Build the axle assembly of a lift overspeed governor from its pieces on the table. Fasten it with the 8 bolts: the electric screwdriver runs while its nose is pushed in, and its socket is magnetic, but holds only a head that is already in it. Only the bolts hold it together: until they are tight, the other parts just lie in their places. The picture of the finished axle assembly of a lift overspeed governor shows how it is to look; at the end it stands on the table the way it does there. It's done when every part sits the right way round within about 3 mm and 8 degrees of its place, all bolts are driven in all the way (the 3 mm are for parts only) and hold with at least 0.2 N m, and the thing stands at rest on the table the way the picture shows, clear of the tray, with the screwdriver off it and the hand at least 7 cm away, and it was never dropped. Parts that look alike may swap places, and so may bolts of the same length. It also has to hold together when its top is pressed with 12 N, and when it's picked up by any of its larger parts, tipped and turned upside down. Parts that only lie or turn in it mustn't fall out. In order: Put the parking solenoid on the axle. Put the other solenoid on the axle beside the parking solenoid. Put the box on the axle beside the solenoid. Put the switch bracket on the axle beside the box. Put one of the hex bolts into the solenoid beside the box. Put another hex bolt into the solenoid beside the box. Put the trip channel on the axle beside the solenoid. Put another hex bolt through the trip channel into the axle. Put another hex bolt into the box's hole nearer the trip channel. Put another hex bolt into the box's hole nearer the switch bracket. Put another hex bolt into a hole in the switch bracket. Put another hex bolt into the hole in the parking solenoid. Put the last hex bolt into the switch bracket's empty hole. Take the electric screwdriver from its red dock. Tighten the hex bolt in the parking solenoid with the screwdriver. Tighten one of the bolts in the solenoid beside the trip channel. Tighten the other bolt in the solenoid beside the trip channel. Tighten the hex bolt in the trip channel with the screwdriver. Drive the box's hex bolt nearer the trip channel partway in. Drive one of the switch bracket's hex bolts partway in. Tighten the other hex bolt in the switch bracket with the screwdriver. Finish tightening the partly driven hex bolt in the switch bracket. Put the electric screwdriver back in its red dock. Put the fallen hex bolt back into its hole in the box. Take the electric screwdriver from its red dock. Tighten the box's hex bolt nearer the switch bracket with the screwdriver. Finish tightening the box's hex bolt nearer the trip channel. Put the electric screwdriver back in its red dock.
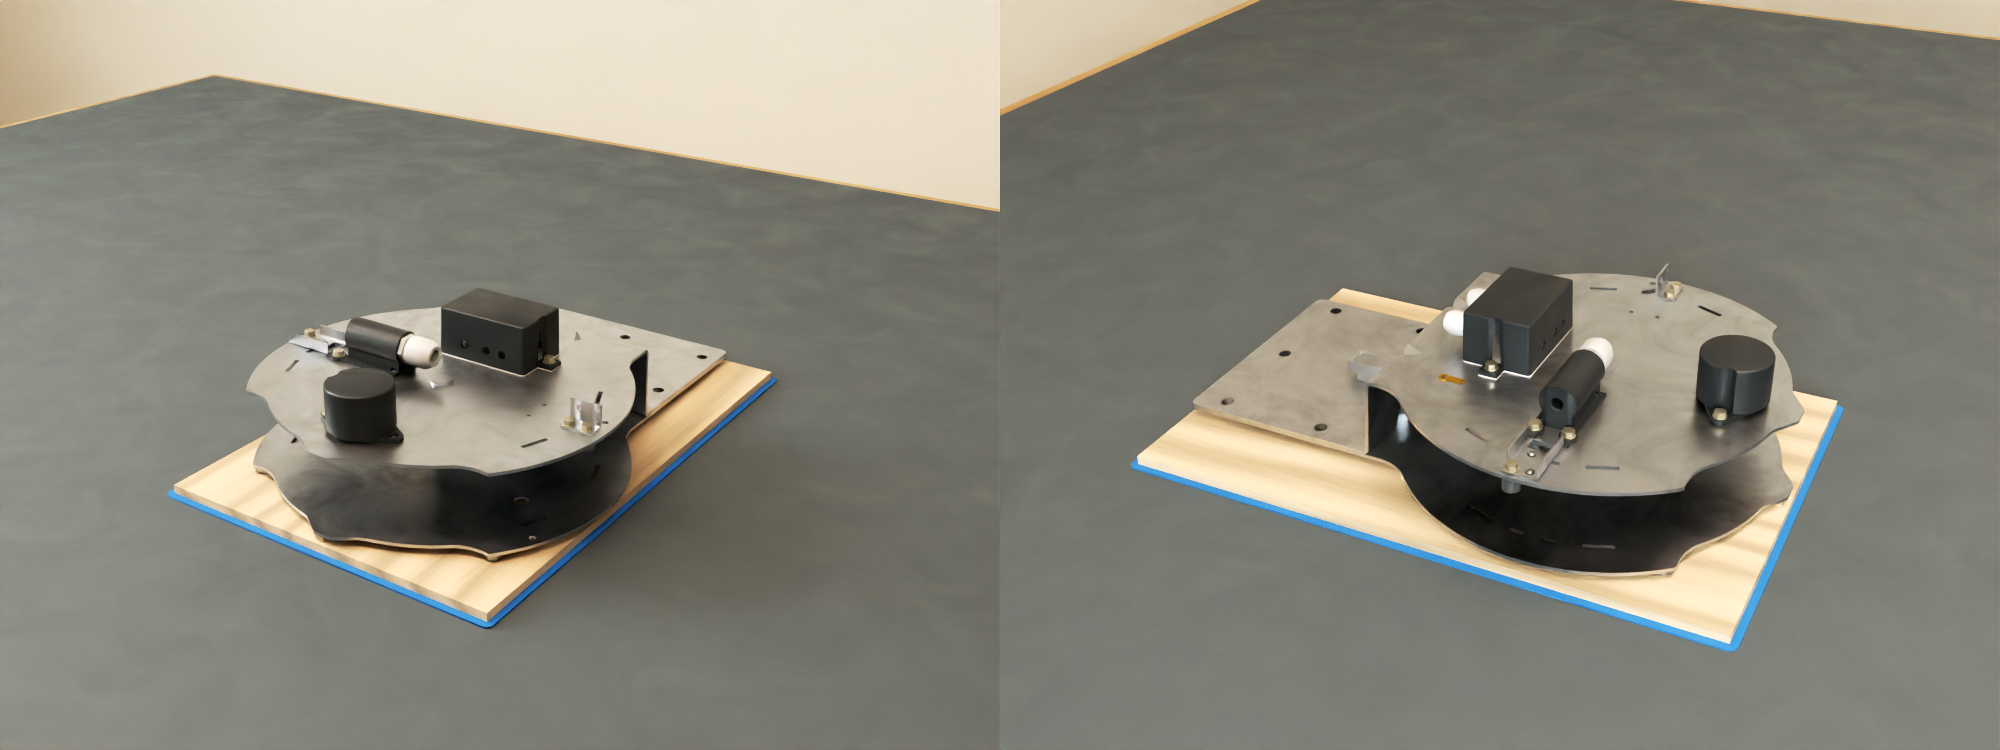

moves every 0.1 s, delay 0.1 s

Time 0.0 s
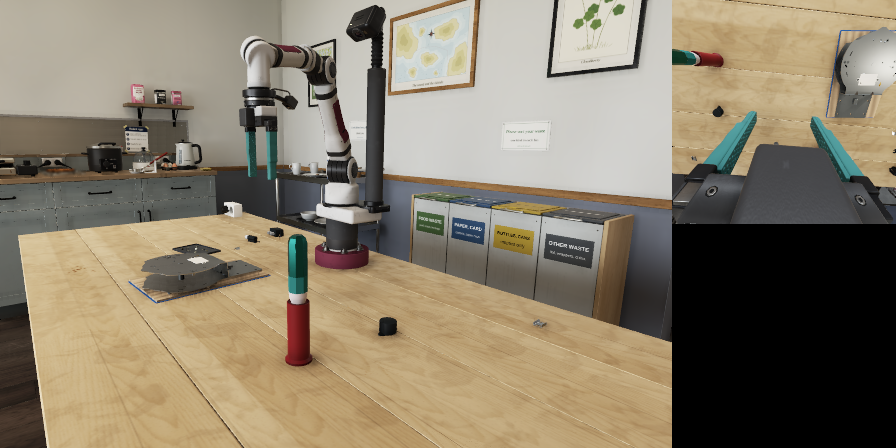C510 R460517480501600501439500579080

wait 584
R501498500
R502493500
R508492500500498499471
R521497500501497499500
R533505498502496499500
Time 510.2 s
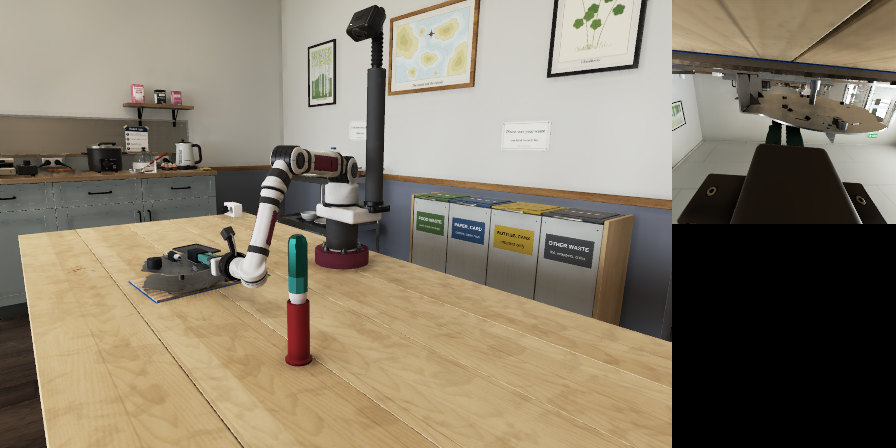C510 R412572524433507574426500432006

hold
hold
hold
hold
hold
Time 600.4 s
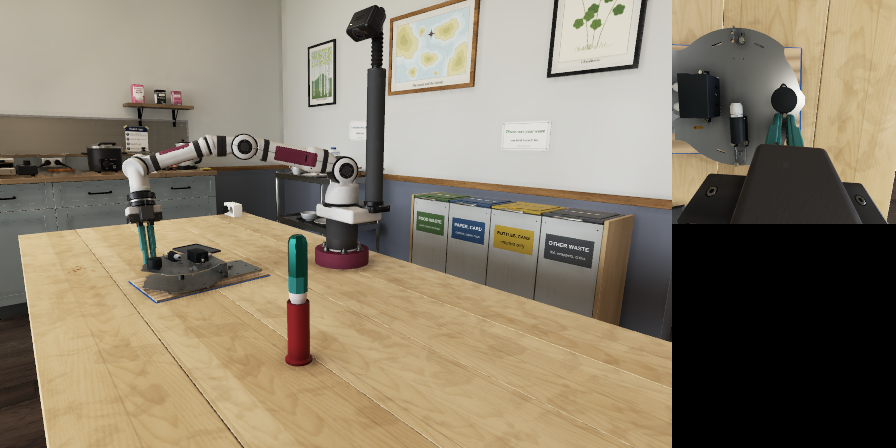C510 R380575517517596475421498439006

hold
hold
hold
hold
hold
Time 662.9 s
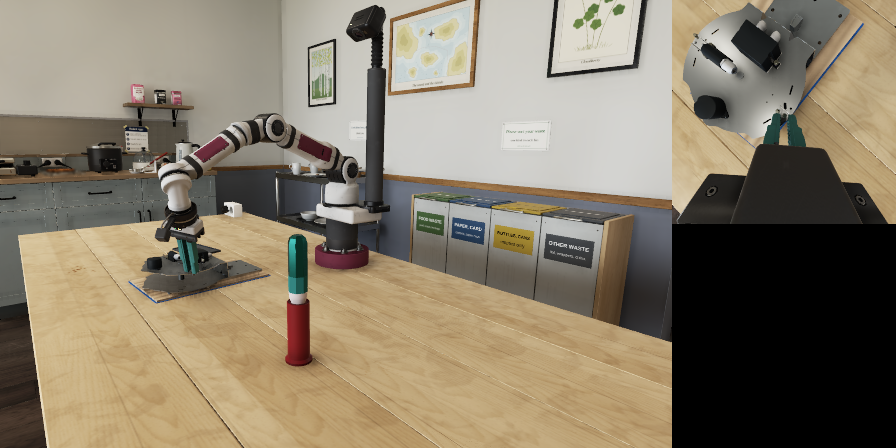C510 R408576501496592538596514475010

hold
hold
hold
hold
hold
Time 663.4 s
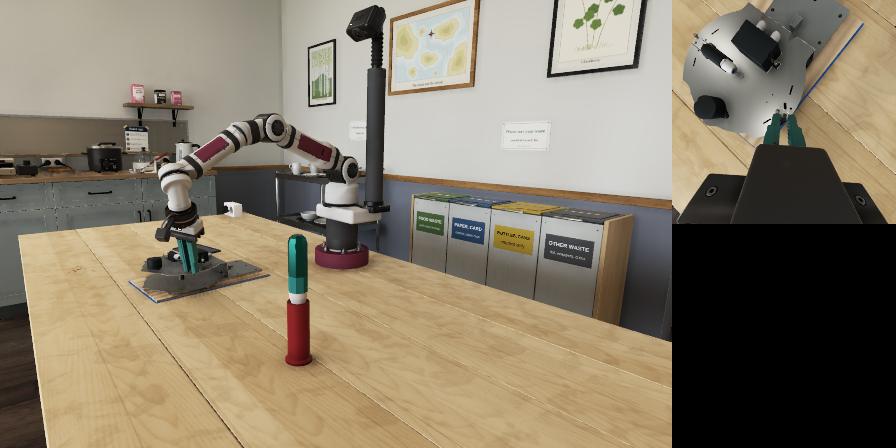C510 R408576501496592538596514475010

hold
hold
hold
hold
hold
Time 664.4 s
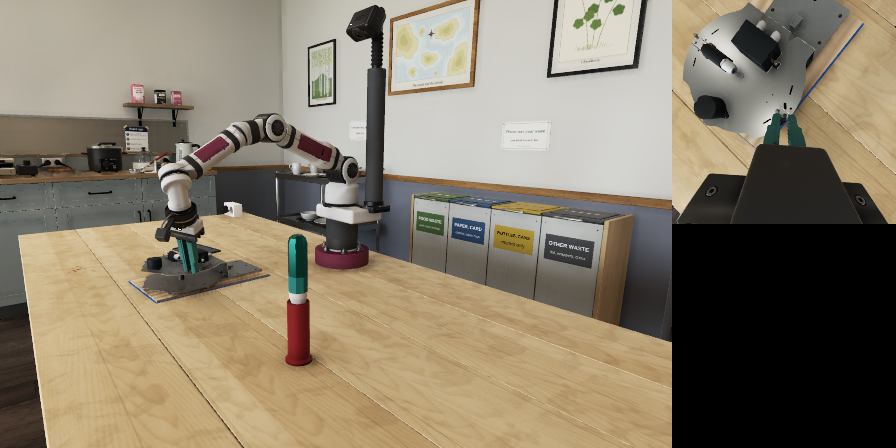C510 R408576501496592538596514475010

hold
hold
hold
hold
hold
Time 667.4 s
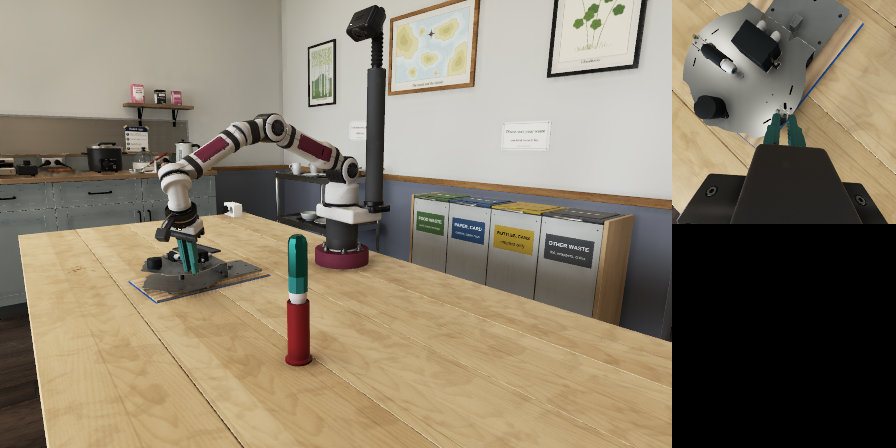C510 R408576501496592538596514475010

R500493497
R501486494500496500500
R503478492501491500540
R509471489501483500500
R517466485502475500500
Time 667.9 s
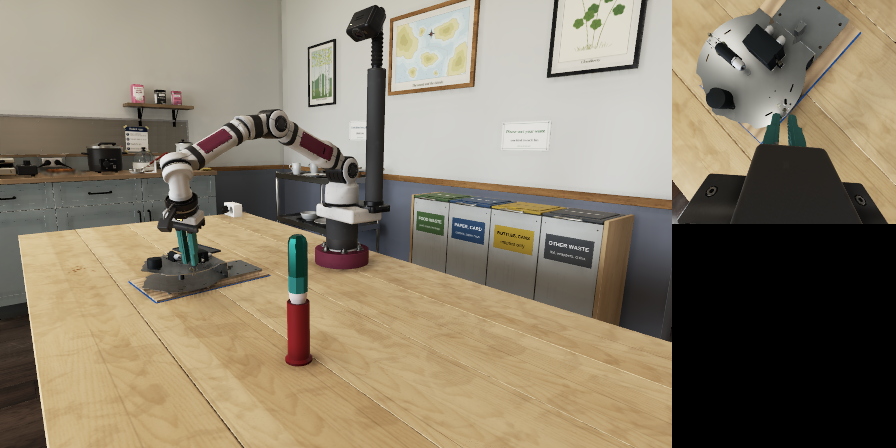C510 R409568498492592538598515485018

R524465481503469500500
R528466479503467500500
R531469477503466499500
R531472476504466499500
R532475473504467499500
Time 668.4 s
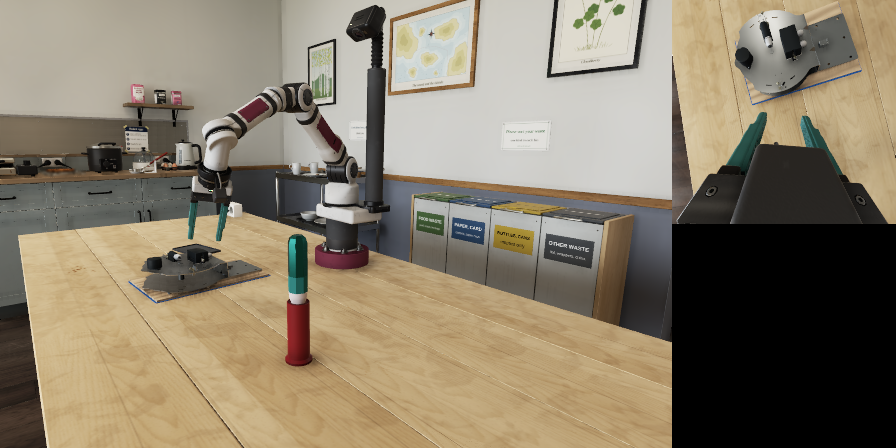C510 R423551486471591531590514542050

R533477470503467500500
R534480469503467500500
R534482467503466499500
R533483464503466499500
R531484461503467499500
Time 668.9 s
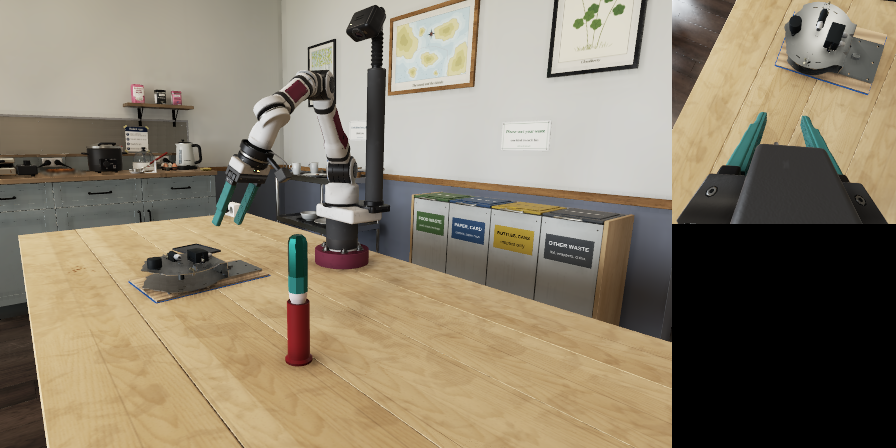C510 R442540469457589513548510587050

R531485459502468499500
R532487459502468500500
R531488458502468500500
R529490457502468499500
R529491457502468499500
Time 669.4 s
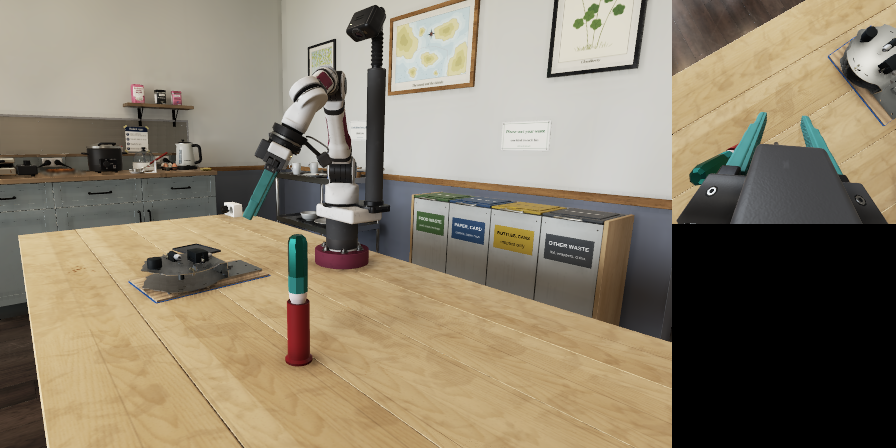C510 R460532448456589492491505599050

R530491457502468500500
R531492457502468500500
R531493457502467499500
R528497460501466499500
R525501465501467499500
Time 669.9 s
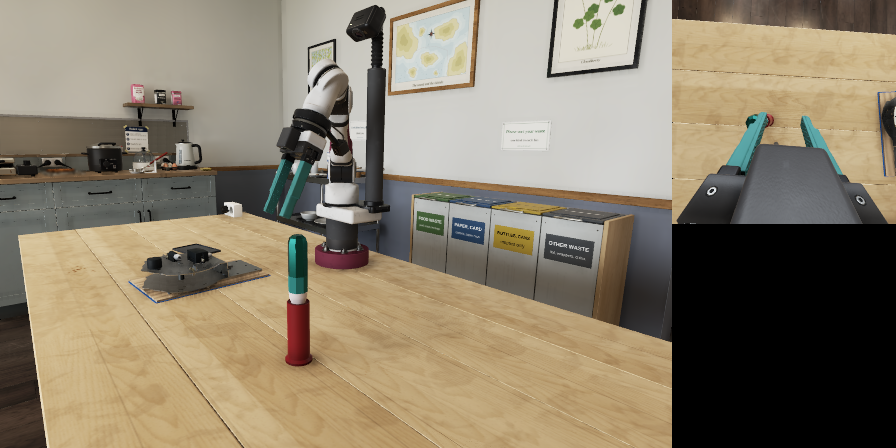C510 R477528427467591473437500578050

R518505474501473500500
R510510484500480500500
R504511492500487499500
R501509497
R500506499
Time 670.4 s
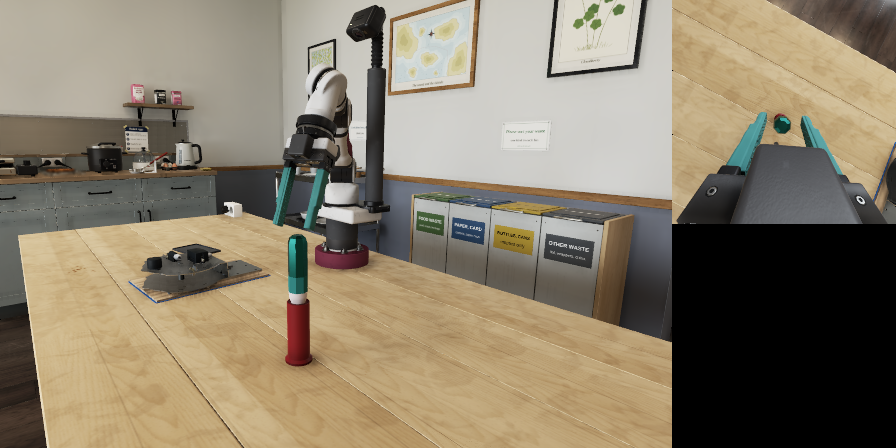C510 R484532418480591465412499548050

hold
hold
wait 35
R500503500
R500508500
R500516500
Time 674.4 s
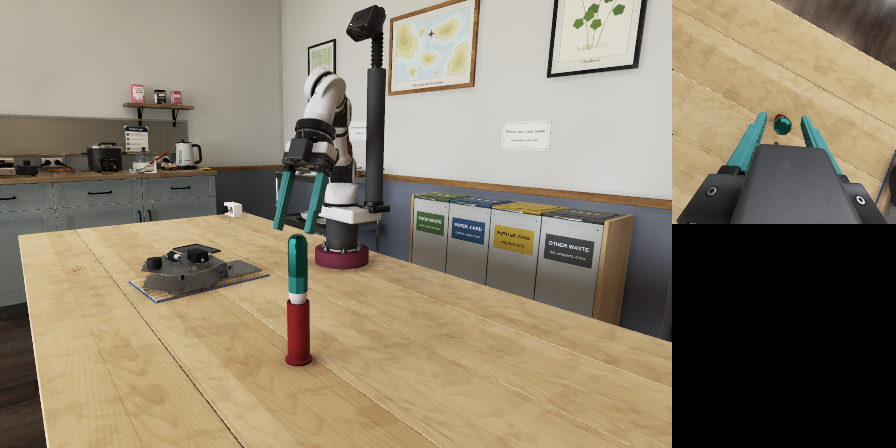C510 R484533418480591465412500548050

R500527500
R501535499
R501536499
R501532499
R500527500
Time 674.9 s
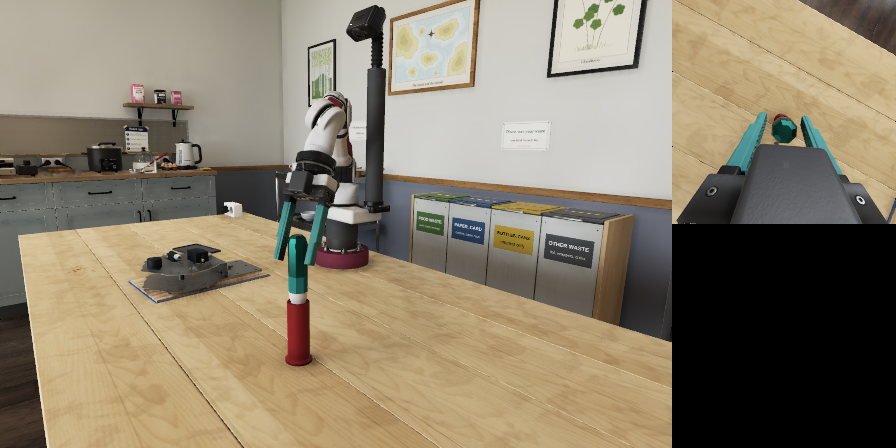C510 R484546418480591465412500548050

R500520500
R500513500
R500507500
hold
hold
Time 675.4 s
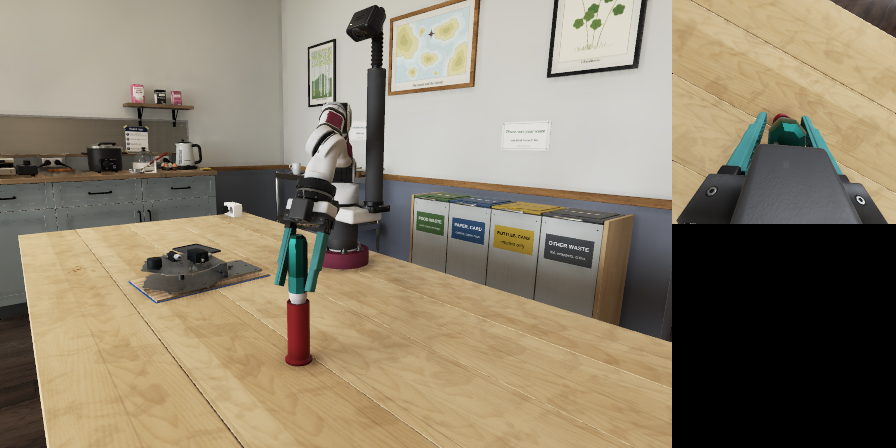C510 R484557418480591465412500548050

R500500500500500500460
R500500500500500500460
R500500500500500500460
R501500500500500500469
hold
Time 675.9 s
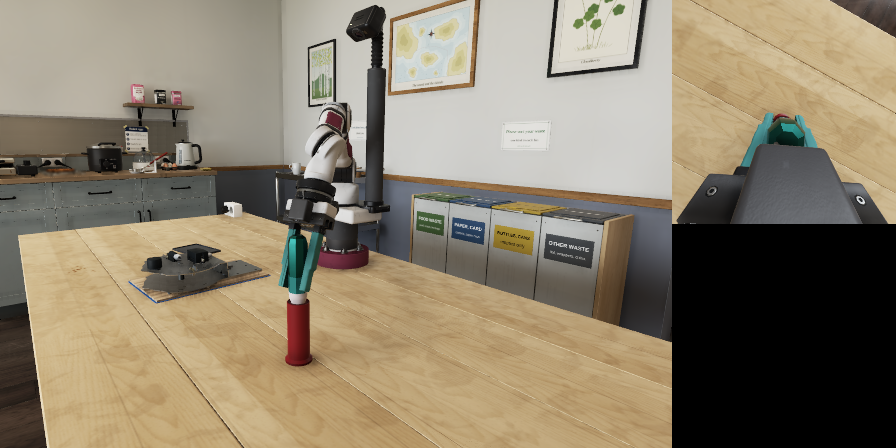C510 R484558418480591465412500548031

hold
hold
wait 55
R501496500
R501491501
R500484501
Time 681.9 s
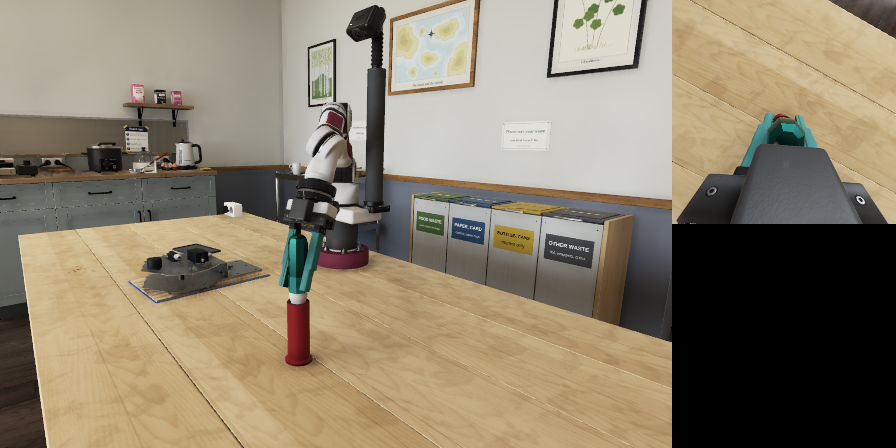C510 R484557418480591465413499548031

R499480501
R500478500
R501478500
R501478500
R500477500
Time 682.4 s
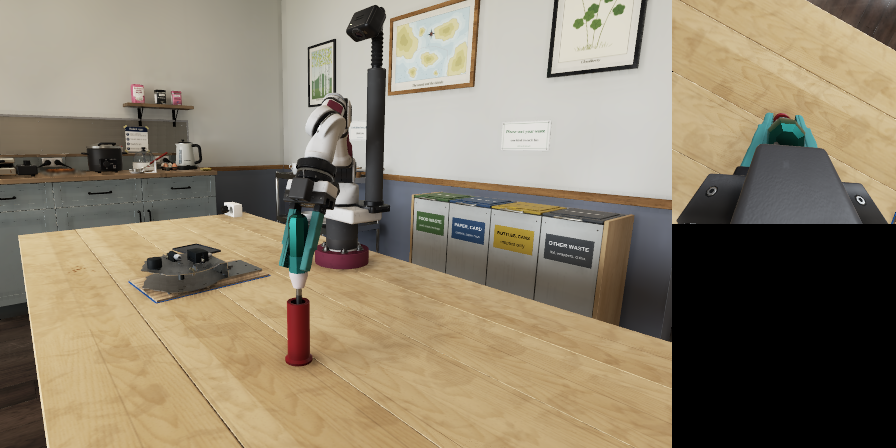C510 R484548418480591465412500548031

R500476499
R500475500
R500474500
R500473500
R496475503500501500500
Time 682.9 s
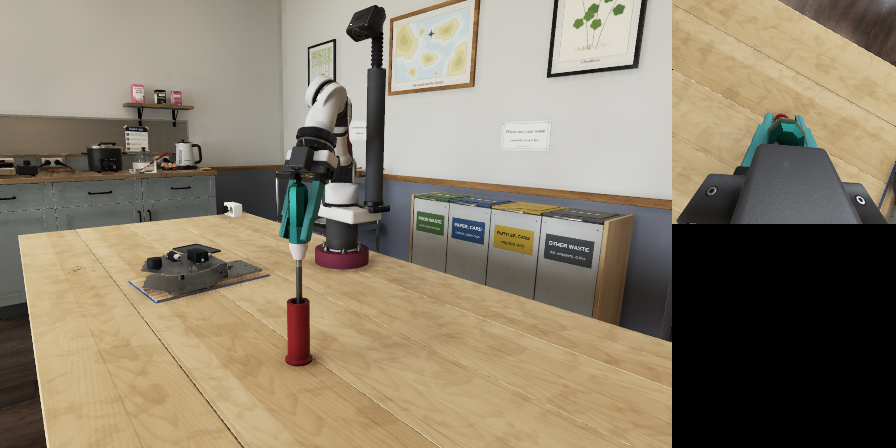C510 R484535418480591465412500548031

R490479508500502500500
R479485517500503500500
R469492528501504500500
R463496535501505500500
R461498537501505500500
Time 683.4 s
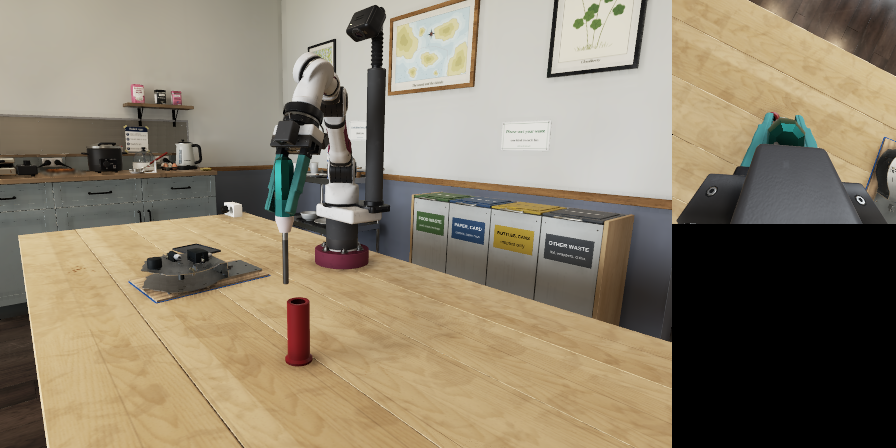C510 R476526425479591465414500552031

R460499537501504500500
R460498537501504500500
R461498537501504500500
R461499538501505500500
R461500538501505500500
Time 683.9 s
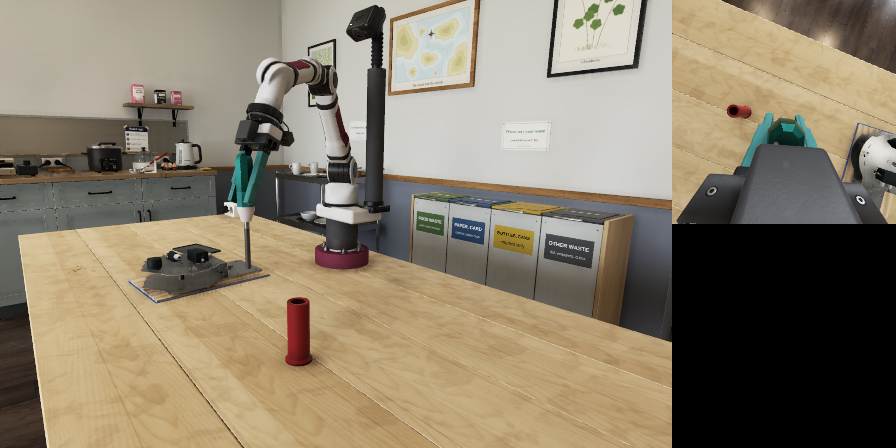C510 R455525444477591467418501558031

R460502539501504500500
R460502538501504501500
R460501536501504501500
R460501535501504500500
R459503536501504500500
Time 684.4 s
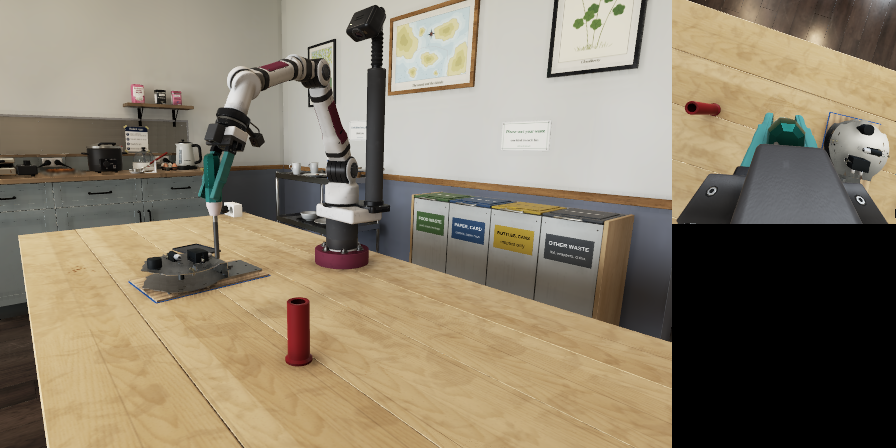C510 R434526464475591469423501564031

R459503536501504501500
R459503536501505501500
R459503536501505501500
R459504536501504500500
R458504536501504500500
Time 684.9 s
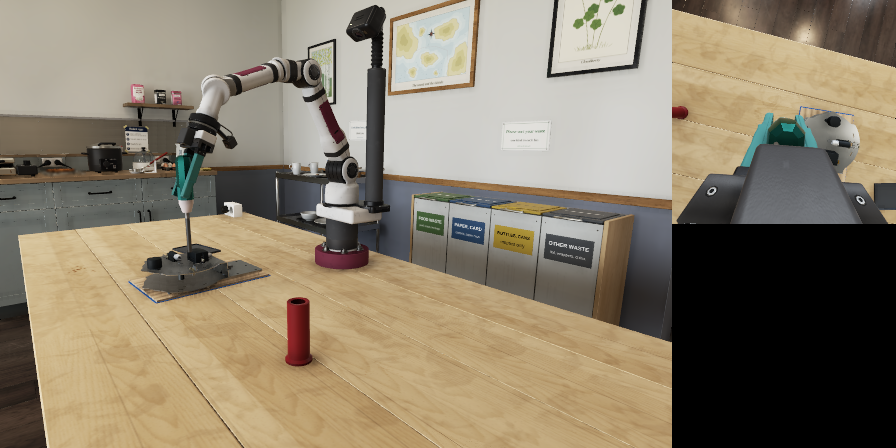C510 R413528482473592471428500569031

R458505535500505501500
R459507533500505501500
R459508532500505501500
R459510532501505501500
R461513531501505501500
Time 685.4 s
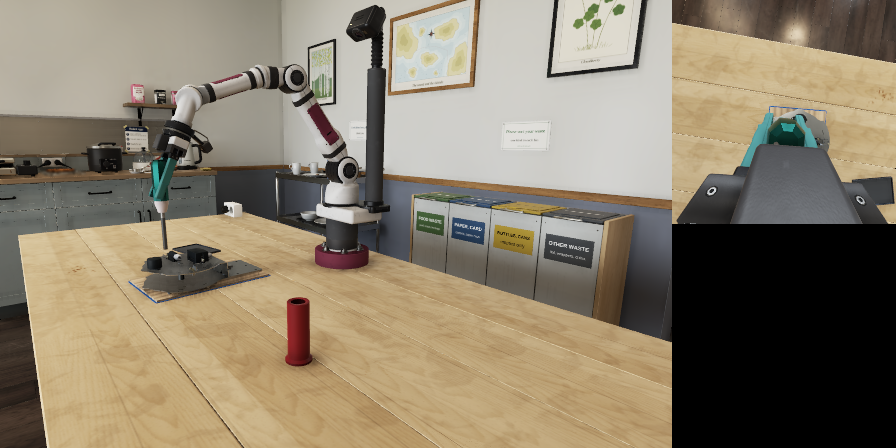C510 R391531500471592473434501575031

R470516524500505501500
R482517515500504501500
R492514507
R497509501
R499505499
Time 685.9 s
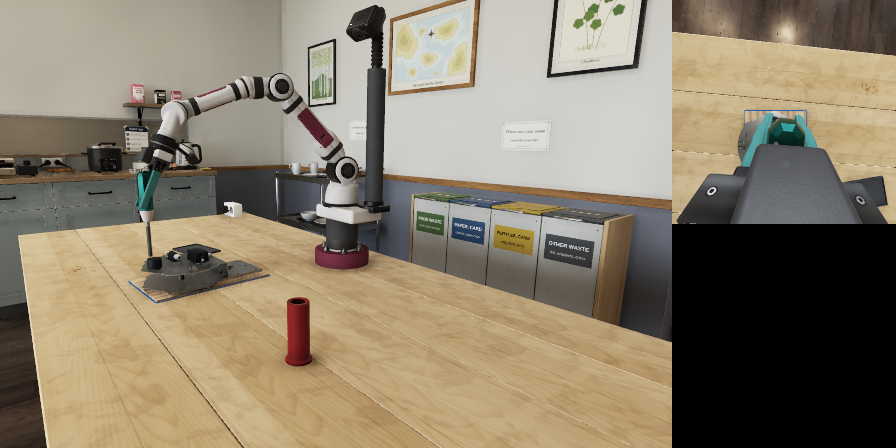C510 R378539511468591475439500579031

hold
hold
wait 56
R501499501
R502500501
R502501501
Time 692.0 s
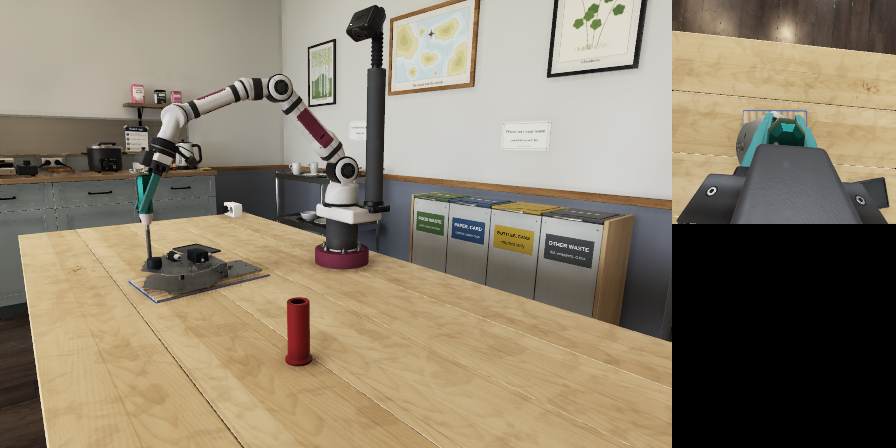C510 R378540510468591475439500579031

R501503501
R501503501
R501503500
R500502499
R500502499
